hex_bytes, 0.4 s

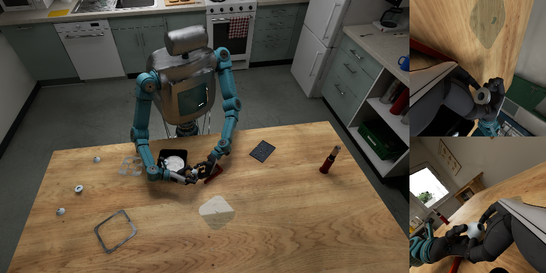R -74 1045 684, 84 17 52, 53 -1 -85, 22, tips 16 21 107, 17 71 107, 7 45 63. L -74 1044 685, -82 -32 -48, 6 -88 48, 24, tips 15 -20 124, 15 -73 125, 6 -44 68. Base. Camera 1902, -2 75 67, 100 3 0

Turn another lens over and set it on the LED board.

800800800800800800BE87F37788277F187E81B800800800800800800800800800E94800800800800800800800800800800800800
